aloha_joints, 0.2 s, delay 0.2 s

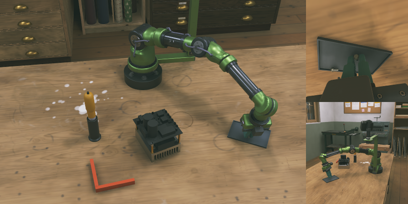R joints -44 71 -24 40 -2 111 -8, 415 351 24, -35 0 -94, -3 -100 1, 11. Camera 1372 -139 1070, -74 10 -66, 13 99 0
[-0.763, 1.231, -0.427, 0.694, -0.041, 1.929, -0.134, 0.11]

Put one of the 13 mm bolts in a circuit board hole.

[-0.780, 1.180, -0.460, 0.751, 0.005, 1.913, -0.047, 0.00]
